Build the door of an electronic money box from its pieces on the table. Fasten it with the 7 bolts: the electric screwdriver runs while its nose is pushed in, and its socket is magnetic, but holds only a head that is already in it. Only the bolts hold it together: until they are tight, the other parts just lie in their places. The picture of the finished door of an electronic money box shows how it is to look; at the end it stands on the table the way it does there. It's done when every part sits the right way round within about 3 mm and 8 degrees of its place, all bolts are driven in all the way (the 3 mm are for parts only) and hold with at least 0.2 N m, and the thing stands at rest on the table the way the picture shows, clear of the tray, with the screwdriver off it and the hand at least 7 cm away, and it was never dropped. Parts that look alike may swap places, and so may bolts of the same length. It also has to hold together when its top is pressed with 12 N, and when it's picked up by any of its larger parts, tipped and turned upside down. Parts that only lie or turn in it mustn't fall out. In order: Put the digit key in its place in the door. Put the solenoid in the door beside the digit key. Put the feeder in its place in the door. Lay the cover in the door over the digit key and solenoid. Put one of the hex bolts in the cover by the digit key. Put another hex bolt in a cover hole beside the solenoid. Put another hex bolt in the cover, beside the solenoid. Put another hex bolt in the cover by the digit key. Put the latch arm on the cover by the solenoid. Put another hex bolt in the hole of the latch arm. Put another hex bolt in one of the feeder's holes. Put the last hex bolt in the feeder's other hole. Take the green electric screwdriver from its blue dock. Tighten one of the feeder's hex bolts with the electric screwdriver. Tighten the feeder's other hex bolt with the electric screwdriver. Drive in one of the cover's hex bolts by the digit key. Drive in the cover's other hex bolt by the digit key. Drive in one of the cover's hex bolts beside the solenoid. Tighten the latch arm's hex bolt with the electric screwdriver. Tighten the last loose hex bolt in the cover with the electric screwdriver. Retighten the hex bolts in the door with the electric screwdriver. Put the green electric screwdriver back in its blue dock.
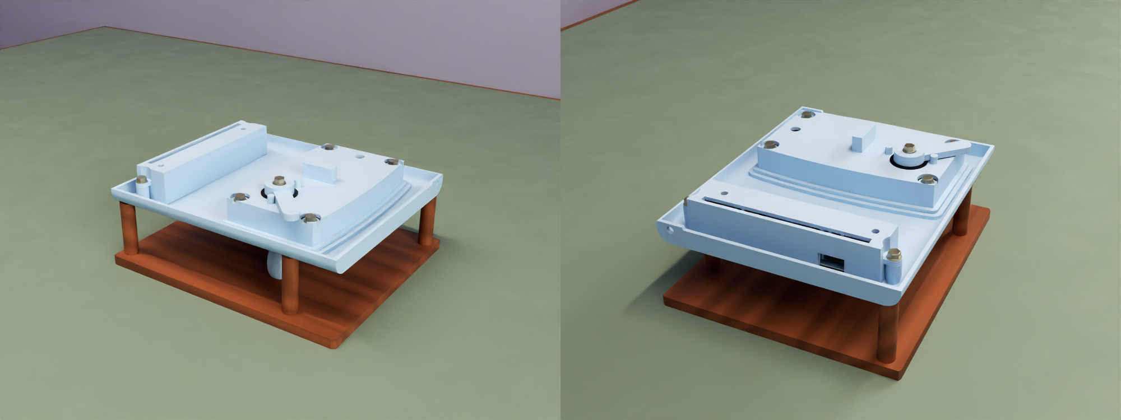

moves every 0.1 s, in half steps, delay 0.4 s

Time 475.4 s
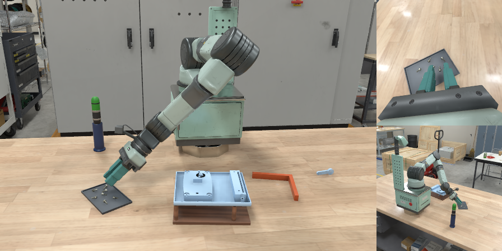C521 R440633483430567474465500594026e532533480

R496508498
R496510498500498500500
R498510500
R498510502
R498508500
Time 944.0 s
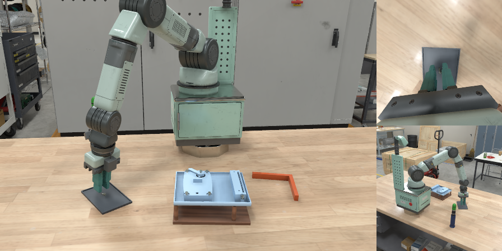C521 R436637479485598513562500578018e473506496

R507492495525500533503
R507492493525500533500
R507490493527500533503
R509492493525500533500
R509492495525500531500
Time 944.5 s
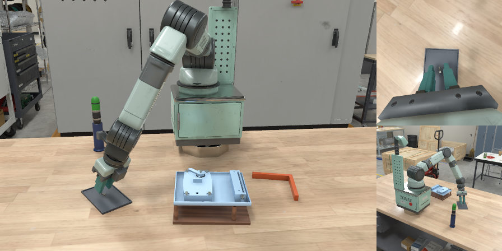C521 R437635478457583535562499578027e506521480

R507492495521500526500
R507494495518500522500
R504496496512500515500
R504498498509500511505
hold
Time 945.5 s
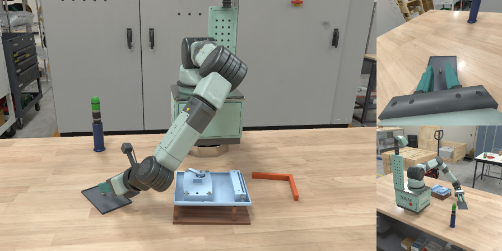C521 R441632475431547555563500578033e525544477

hold
R500500500500500500503
hold
hold
R500500500500500500494
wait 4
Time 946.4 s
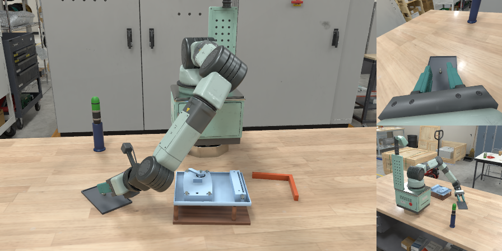C521 R440632475431547555563500578038e524544477

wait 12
R500500500500500500503
R498502500
R496504502500500500494
R496506504
R496508502500498500487
R496508502
R496510504500500500495
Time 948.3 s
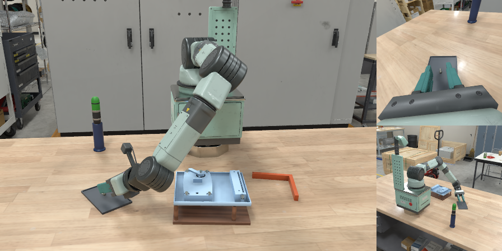C521 R440632475431547555563500578035e524544477

R496510504
R496510504
R496510504
R497512506
R498512504
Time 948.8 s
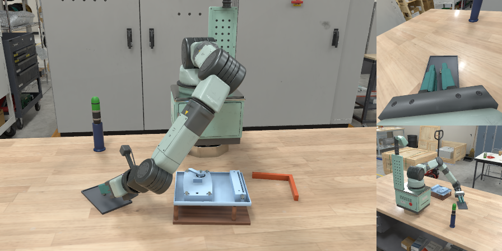C521 R439634476431547555562499578017e524546477

R500512502500498500503
R500510500
R500508500
R498504500500500500495
R496502502
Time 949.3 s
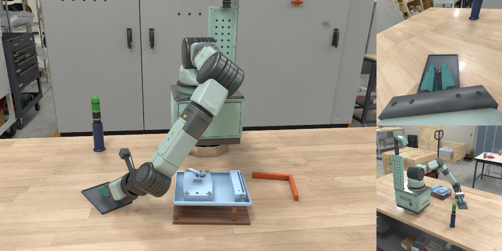C521 R438637477431547555562500578017e523548477

R496504502
hold
R500500500
hold
hold
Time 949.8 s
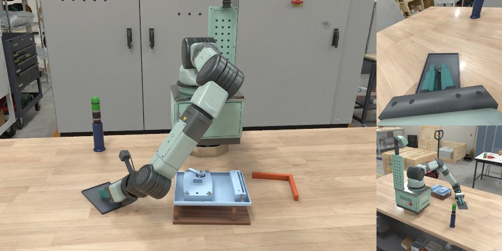C521 R438638477431547555562500579015e522550477

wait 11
R500498500
hold
hold
hold
R500500500500500500494
hold
hold
R500500502500500500497
hold
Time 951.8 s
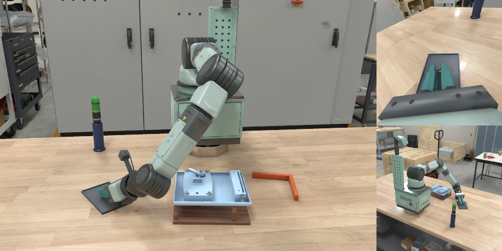C521 R438638477431547555562499579015e522549477

R500500500
hold
hold
hold
hold
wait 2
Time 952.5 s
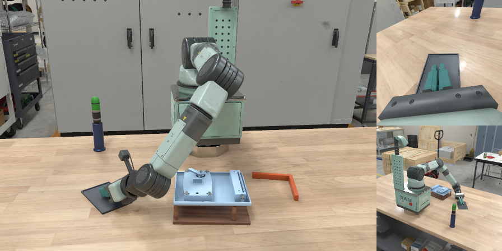C521 R438638477431547555562499579007e523549477

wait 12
R500498500
R502492500
R504484500500502500500
R514472502496504498500
R524464505495506493500
R540454504491510489500
R553448508488514485500
R568442507482518480500
R577440510478520478500
R584448509476522477500
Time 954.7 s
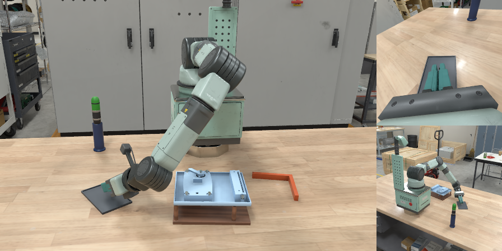C521 R441633478433549555564500577007e524543477

R587456510476524479500
R585462509476524479500
R587466510476522479500e503416543
R587472510474522481500
R589478510472524481500
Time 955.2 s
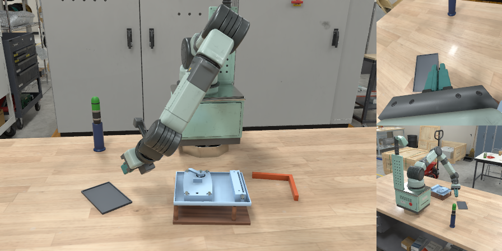C521 R458619480451568554574500567007e525516483

R585484509472524483500
R589490510471522485500
R590496508471522485500
R592500506471522487500
R594502504471522487500
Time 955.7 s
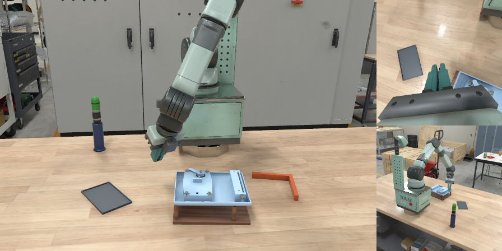C521 R480611482474586544586500551007e526495494

R594504504469522489500
R590508504467522490500
R582512503469522491500
R578514505469522493500
R574514504468522495500
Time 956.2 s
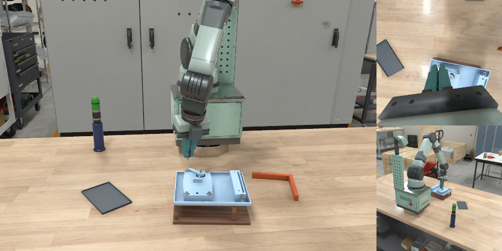C521 R504610484492597523594500533007e527482506

R568512503468520495500
R562512503470520495500
R550510501474516497500
R540508502480512500500e492512483
R528504501486508498500
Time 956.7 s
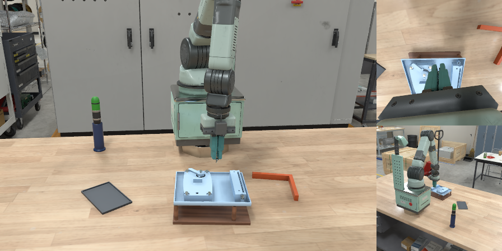C521 R527613485500600492599501512007e527476512

R518504500492506499500
R510502499
hold
hold
hold
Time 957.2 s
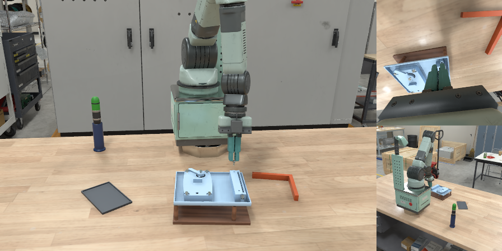C521 R537615486500597475600500500007e525478509

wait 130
R500502500
R500508500
R502514500
R502520498
R502522496
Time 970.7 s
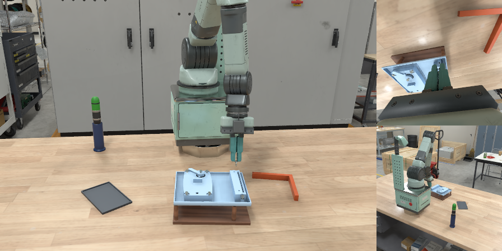C521 R538615485500596473600500499007e526479509

R500518496
R500510498
R500504500
hold
hold
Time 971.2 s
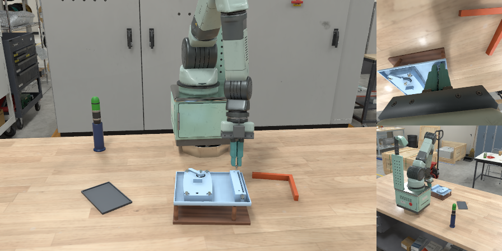C521 R539620485500596473600500499007e525482505

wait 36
R500502502
R502506502
R500508502
R500510502
R500500500
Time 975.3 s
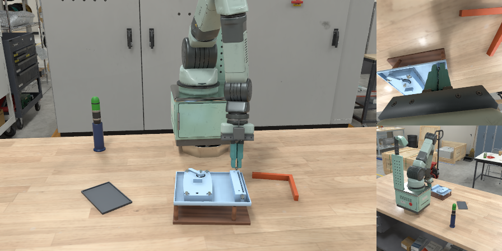C521 R539620485500596473600500499007e525484503

hold
hold
hold
hold
hold
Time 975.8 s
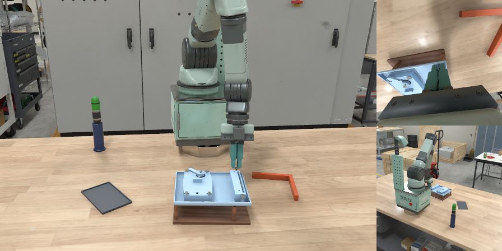C521 R539621485500596473600500499007e525484503

hold
hold
hold
hold
hold
